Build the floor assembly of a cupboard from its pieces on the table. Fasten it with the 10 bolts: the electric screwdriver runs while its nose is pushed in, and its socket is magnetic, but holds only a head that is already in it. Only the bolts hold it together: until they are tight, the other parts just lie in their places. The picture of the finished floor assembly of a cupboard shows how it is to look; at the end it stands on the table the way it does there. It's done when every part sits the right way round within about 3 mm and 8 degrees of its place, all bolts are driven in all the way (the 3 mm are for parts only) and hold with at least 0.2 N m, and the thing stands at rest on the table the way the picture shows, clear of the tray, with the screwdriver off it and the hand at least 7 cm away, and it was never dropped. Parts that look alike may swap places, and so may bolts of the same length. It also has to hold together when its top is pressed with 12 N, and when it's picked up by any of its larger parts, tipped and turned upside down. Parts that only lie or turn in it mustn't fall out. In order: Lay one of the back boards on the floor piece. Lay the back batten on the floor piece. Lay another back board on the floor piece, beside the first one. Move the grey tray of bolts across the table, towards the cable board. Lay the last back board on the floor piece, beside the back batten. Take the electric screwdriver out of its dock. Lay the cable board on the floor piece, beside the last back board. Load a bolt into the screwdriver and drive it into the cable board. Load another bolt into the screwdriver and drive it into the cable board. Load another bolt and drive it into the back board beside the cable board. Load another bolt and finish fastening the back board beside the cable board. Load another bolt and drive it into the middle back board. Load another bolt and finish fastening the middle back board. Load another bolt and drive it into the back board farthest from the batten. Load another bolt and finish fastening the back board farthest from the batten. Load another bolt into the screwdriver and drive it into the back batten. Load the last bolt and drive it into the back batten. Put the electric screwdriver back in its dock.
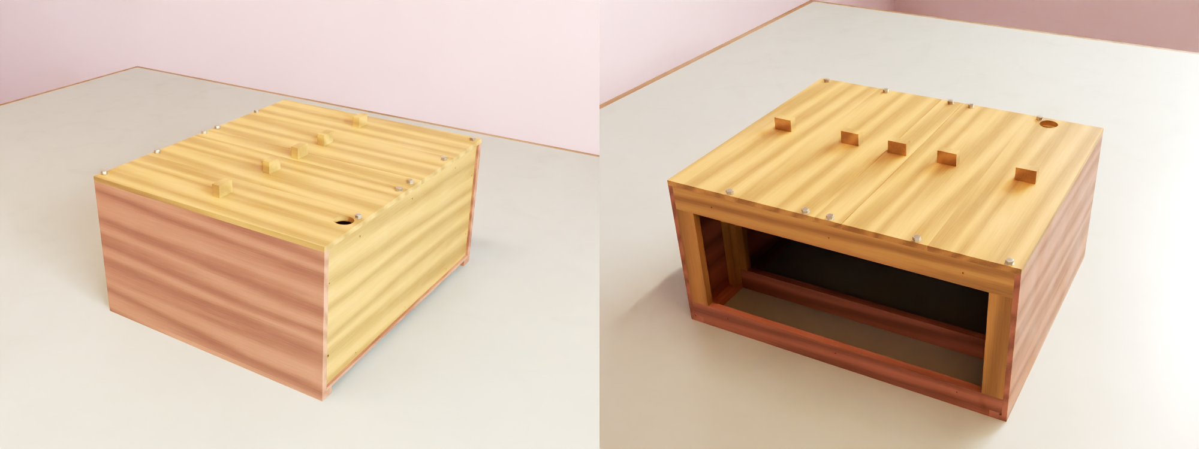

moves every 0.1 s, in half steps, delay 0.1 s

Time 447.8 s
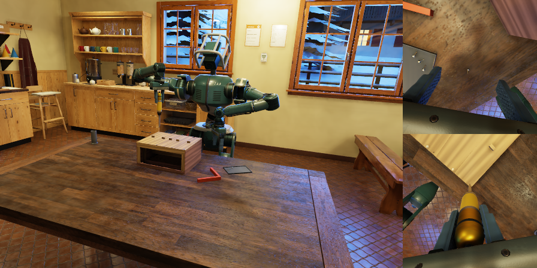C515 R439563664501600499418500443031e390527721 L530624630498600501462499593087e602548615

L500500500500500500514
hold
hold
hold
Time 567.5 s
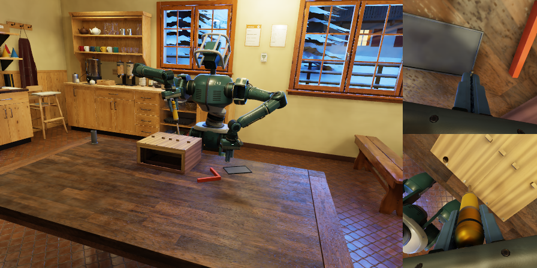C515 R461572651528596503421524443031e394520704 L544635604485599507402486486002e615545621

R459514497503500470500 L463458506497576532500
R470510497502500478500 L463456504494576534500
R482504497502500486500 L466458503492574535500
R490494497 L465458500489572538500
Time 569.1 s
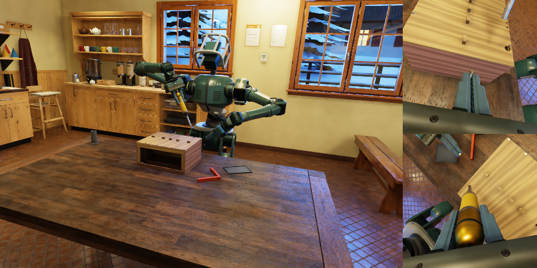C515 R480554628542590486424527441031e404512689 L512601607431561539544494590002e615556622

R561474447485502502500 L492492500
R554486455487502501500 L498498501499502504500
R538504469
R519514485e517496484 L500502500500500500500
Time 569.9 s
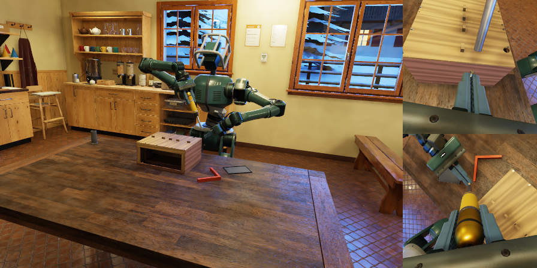C515 R492553618541589478422521441031e413507680 L511600607430559539548498588002e614557622

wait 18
R500500500
R505510497
R512522493
R517528492
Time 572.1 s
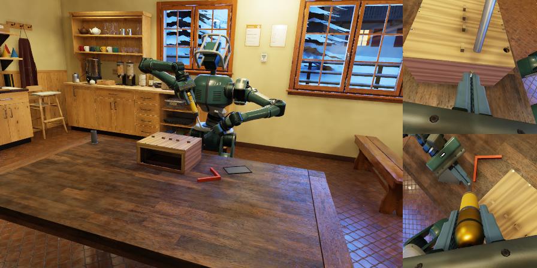C515 R492555617541589478422521441031e414508678 L511600607430559539548498588002e614557622

R514526494
R510518495
R507510496500504500500 L500498500
R504502499507520496500
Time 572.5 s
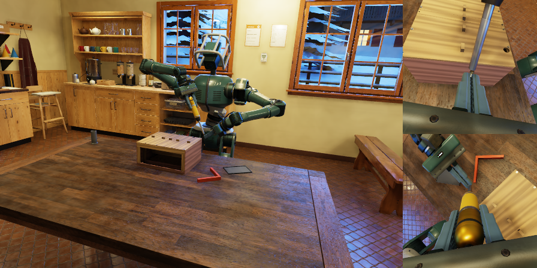C515 R495560616541589478422521441031e415509676 L511600607430559539548498588002e615557622

R501500502515536492500
R501500502520544489500
R502500501520546487500
R502498499520546489500
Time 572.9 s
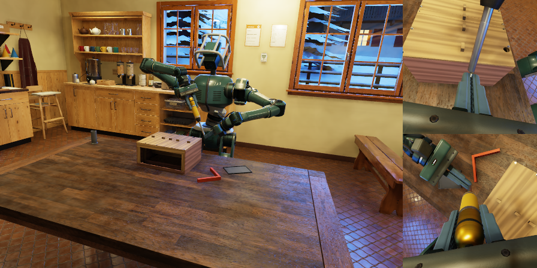C515 R496560615540589478411532466031e416507676 L511600607430560539548498588002e614557622

R502500501520546489500
R502500501520546489500e511480505
R502500501520546487500
R502500501520546487500
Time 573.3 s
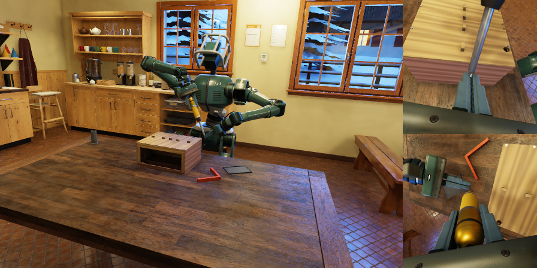C515 R496560614540589477409541503031e418503678 L511600606430560539548498588002e614557622

R502500499520546489500
R502500499520546489500
R502502499520542489500
R502502499512526493500
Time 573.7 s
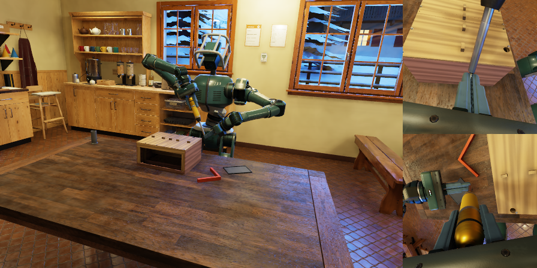C515 R495560614540589478420545539031e420500678 L511600606430560539548498588001e614557622

hold
R500500500
R498498499
hold
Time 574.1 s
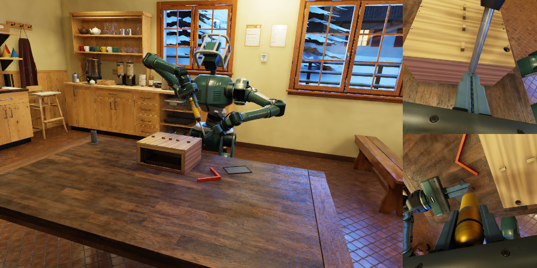C515 R495560613540589478424545547031e420500678 L511600606430560539548498588001e614557622

hold
hold
hold
hold
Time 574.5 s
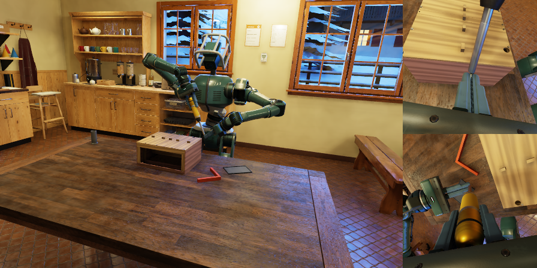C515 R495559613540589478424545547031e420500678 L511600607430559539548498588001e614557622

hold
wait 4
R500498500
R499496502
R498494501
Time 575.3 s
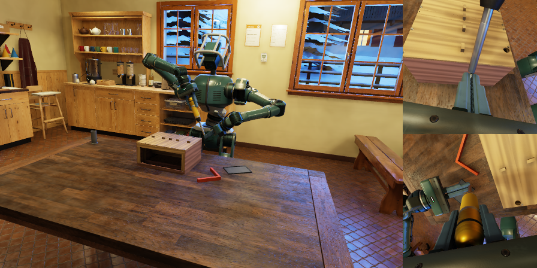C515 R495559613540589478424545547031e420500678 L511600607430559539548498588002e614557622

hold
R500496500
hold
hold
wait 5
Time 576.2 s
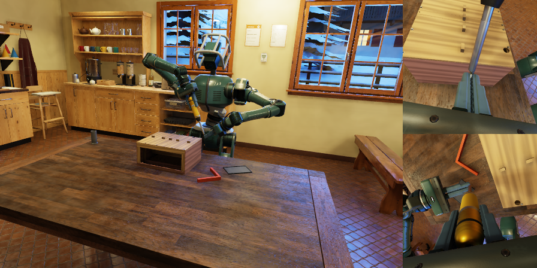C515 R495559613540589478424545546031e420500679 L511600607430559539548498588002e615557622

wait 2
R505502497
R505504497495490503500
R500502500488472507500
R498502501481460509500
R498502501478454510500
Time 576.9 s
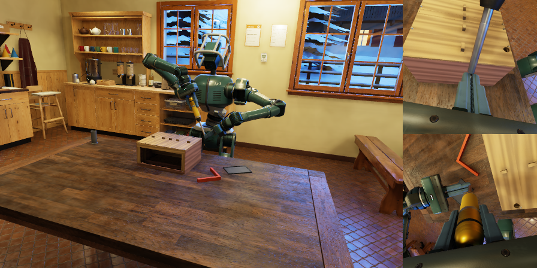C515 R496559613539589478417545533031e419502678 L511600606430559539548498588002e615557622

R501500502480454511500
R502500501480454511500e495510495
R502500499480454511500
R499500498480454511500
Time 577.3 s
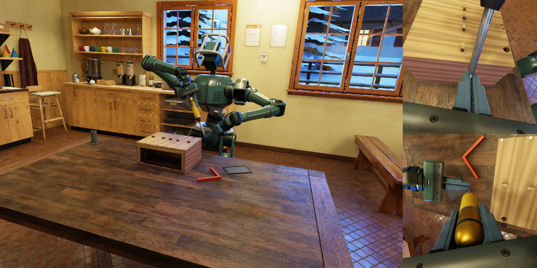C515 R496559614540589478408540496031e417504677 L511600606430560539548498588002e614557622

R499500498481454509500
R498500499479454508500
R500500500478454510500
R499500502478454510500
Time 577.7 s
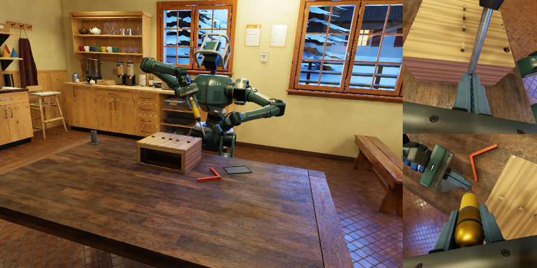C515 R496560615541589478413530460031e416508675 L511600606430559539548498588002e614557622

R500500500485464508500
R500502500493482504500
R502500501
R501498502
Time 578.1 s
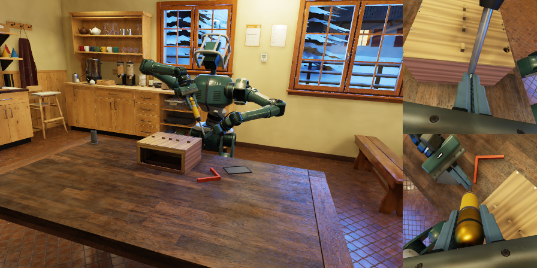C515 R496560616541589479423521440031e415510675 L511600606430560539548498588002e614557622

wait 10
R500498500
R500496500
hold
R500496500
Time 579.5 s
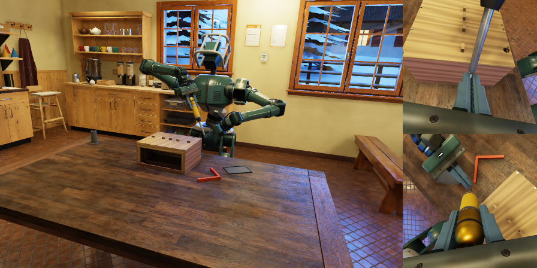C515 R496560616540589479422521440031e415510675 L511600607430559539548498588002e614557622

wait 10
R498496501
hold
hold
hold
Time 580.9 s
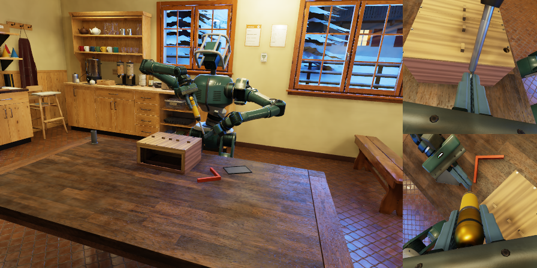C515 R495559616540589479422521440031e415510675 L511600607430559539548498588002e614557622

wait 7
R499496502
R495488503
R491480504
R488474505
R488472507
